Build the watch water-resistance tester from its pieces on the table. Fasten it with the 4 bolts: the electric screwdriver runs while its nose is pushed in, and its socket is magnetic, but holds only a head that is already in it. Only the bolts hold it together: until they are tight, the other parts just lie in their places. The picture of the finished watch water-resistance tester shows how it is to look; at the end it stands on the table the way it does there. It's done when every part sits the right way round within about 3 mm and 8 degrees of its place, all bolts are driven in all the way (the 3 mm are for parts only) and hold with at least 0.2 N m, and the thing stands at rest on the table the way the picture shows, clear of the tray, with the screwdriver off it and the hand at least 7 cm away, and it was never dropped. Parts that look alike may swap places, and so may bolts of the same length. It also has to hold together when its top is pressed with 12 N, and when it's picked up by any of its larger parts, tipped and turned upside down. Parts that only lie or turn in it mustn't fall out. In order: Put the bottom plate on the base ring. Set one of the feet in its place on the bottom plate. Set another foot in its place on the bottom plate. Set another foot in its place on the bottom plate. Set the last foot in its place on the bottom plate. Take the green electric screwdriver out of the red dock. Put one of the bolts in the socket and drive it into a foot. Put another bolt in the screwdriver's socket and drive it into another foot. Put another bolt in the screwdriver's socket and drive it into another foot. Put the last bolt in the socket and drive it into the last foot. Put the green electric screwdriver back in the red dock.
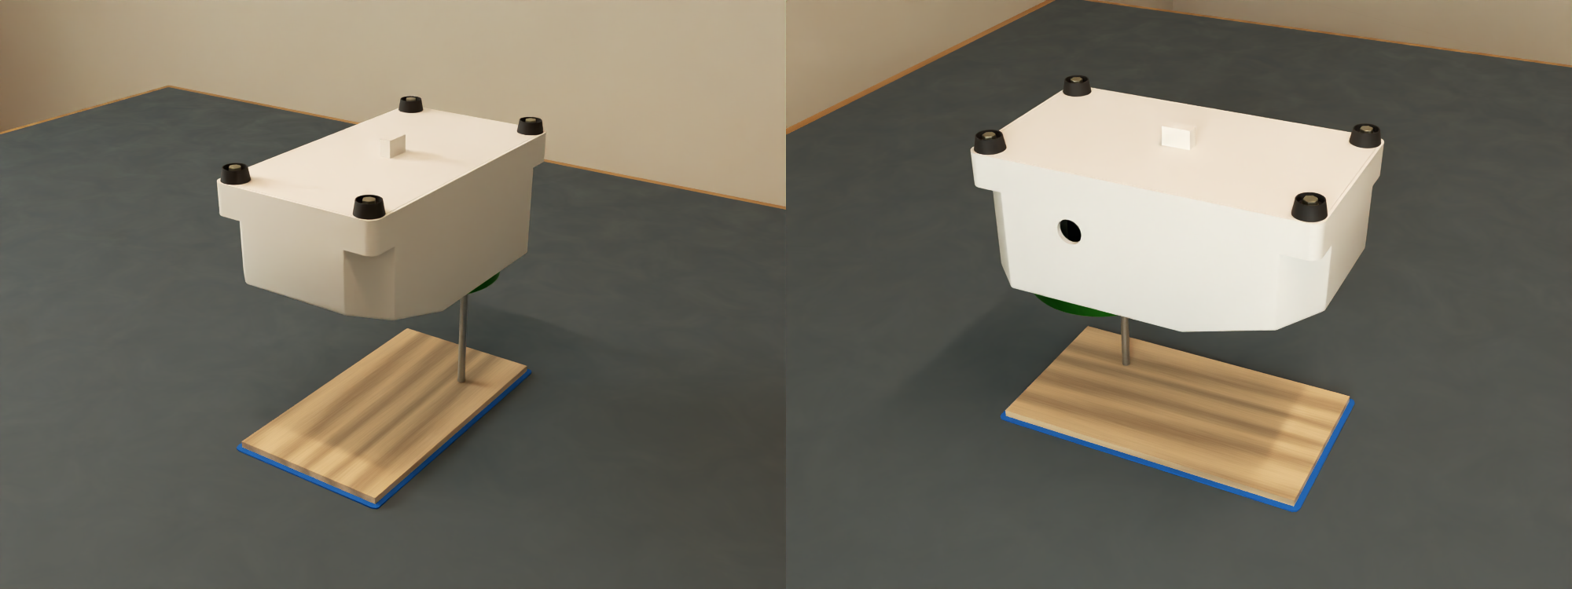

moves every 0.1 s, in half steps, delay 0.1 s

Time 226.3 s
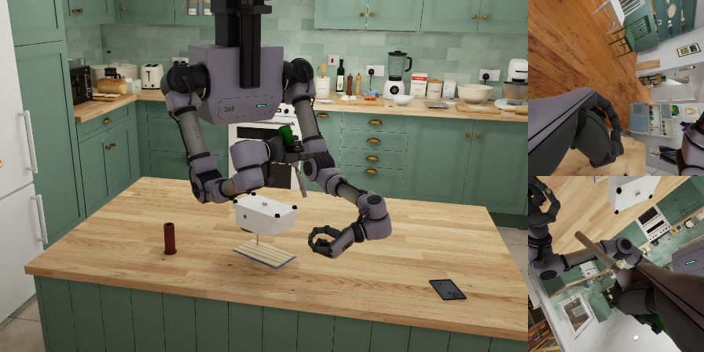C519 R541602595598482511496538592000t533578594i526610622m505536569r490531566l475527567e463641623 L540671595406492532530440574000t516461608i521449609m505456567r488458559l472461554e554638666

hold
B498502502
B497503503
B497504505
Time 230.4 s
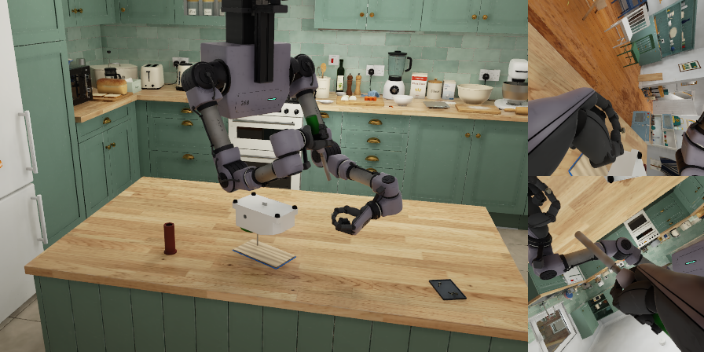C519 R563601632595481527482538591000t533578594i526610622m505536569r489531566l475527567e481641648 L562671633402492517518441578000t516461608i521449609m505456567r488458559l472461554e565638705

L500498500
R499500498500500503500 L499492498498500501500
R499502498499500506500 L498484497
L499476496498500501500
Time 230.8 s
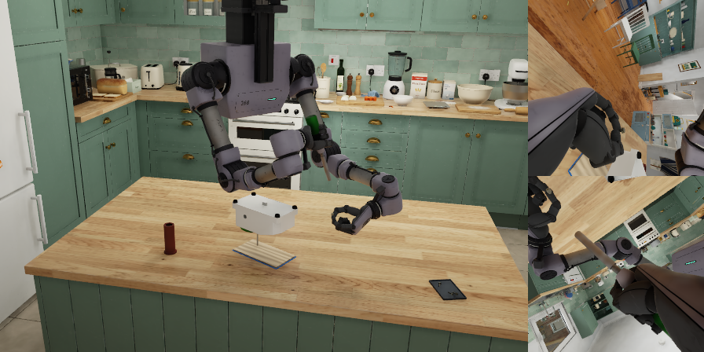C519 R563602632595481527482538591000t533578594i526610622m505536569r489531566l475527567e481641648 L562670633402492517519441578000t516461608i521449609m505456567r488458559l472461554e565638705

L500476497
L502486499
hold
hold
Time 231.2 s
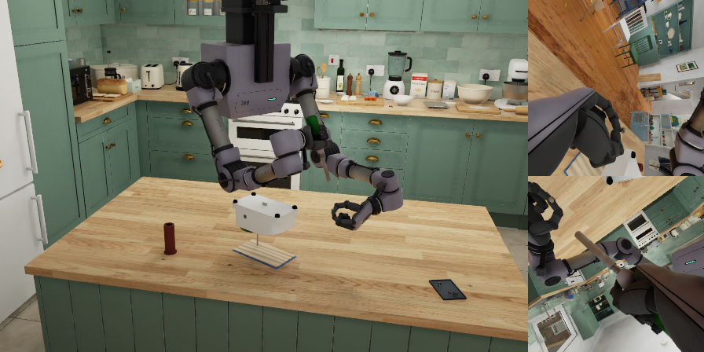C519 R562602632595483527482538591000t533578594i526610622m505536569r490531566l475527567e481641648 L562666632402492517519442579000t516461608i521449609m505456567r488458559l472461554e564639706

hold
hold
Rm500507489
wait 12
Lt500497499
hold
hold
hold
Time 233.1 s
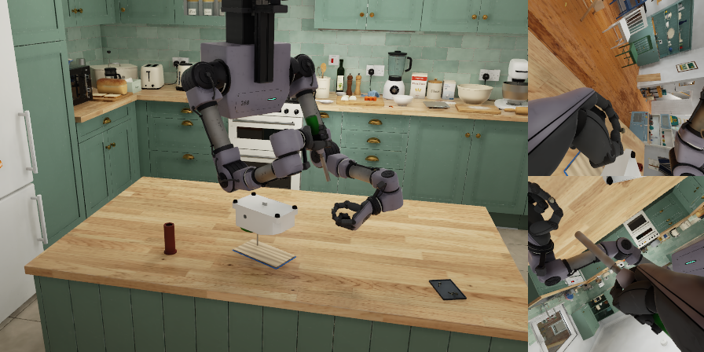C519 R562602632595483527482538591000t533578594i526610622m505536569r490531566l475527567e481641648 L562666632402492517519442579000t515461608i521449609m505456567r488458559l472461554e564639706

hold
hold
Lt501497499
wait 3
R502504499500500503500 Li500504497
R507516499499500508500
R516532500500500516500
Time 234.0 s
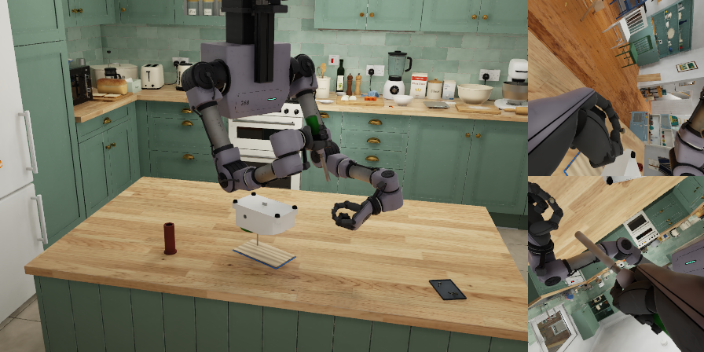C519 R563602632595483527481538591000t533578594i526610622m505536569r489531566l475527567e481641648 L562666632402492517519442579000t515461608i521449609m505456567r488458559l472461554e564639706

R527546502497500522500
R534558504498498527500
R535566503498500530500
R532566502498500530500
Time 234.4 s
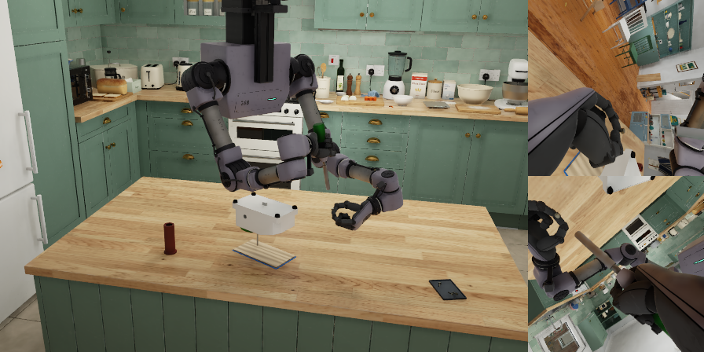C519 R567612633596496527476536590000t533578594i526610622m505536569r490531566l475527567e484640649 L562666632402492517519442579000t515461608i521449609m505456567r488458559l472461554e564639706

R526554500497500525500
R517544499498500517500
R507536499
R503526500
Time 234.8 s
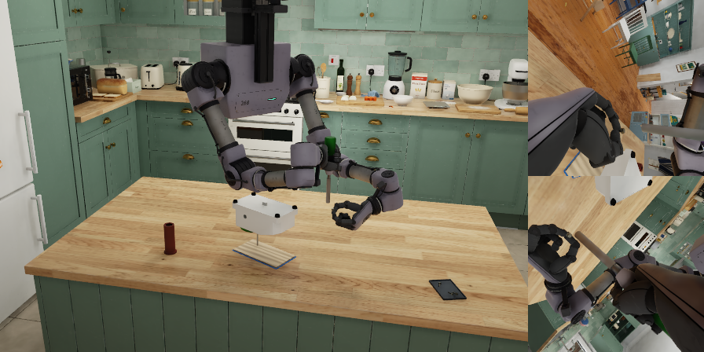C519 R573625633595512527470533590000t533578594i526610622m505536569r489531566l475527567e487639650 L562666632402492517519442579000t515461608i521449609m505456567r488458559l472461554e564639706

R500514500500500503500
hold
hold
Lt502497499
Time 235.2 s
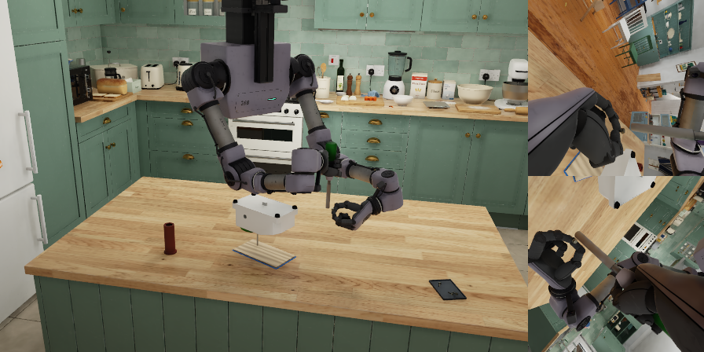C519 R573629633595513527470532590000t533578594i526610622m505536569r489531566l475527567e486640650 L562666632402492517519442579000t515461608i521449609m505456567r488458559l472461554e564639706

hold
hold
hold
Lt501497499
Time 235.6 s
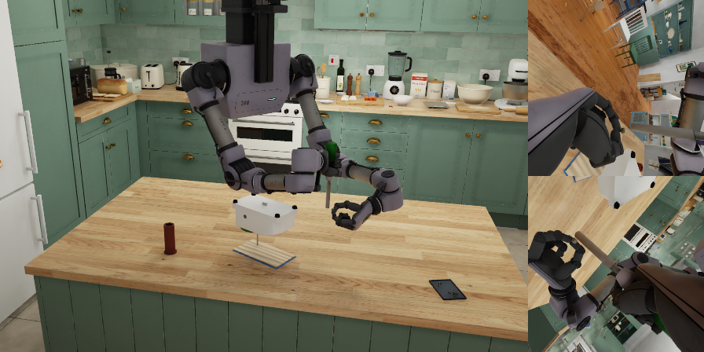C519 R573629633595514527470532590000t533578594i526610622m505536569r490531566l475527567e486640650 L562666632402492517519442579000t515461608i521449609m505456567r488458559l472461554e564639706

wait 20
L500500500500498500500
L499502498500486500500
L499506496500472500500
L498508497500466503500
L498506497500464503500
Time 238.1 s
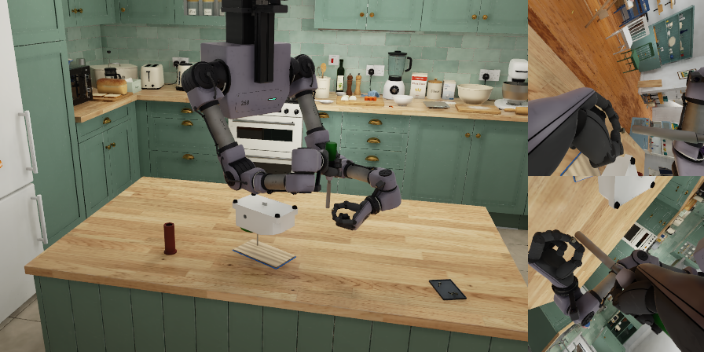C519 R573629633595514527470532590000t533578594i526610622m505536569r489531566l475527567e486640650 L562667631401492507511441580000t515461608i521449609m505456567r488458559l472461554e562641711

L500506497500466503500
L499506498500470503500
hold
L499500498500494500500
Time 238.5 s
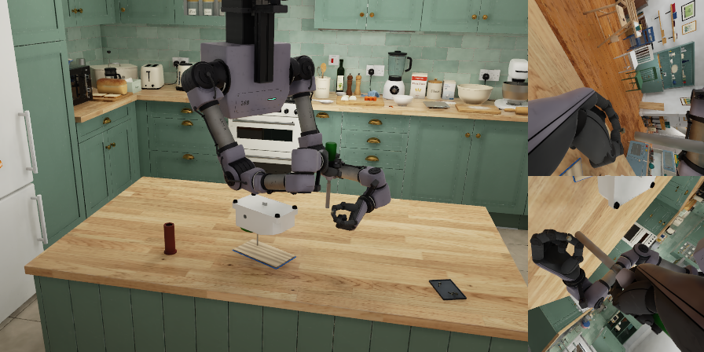C519 R573629633595514527470532590000t533578594i526610622m505536569r489531566l475527567e486640650 L562668630402490484493442581000t515461608i521449609m505456567r488458559l472461554e555647721

L502498499500498500500
hold
hold
hold
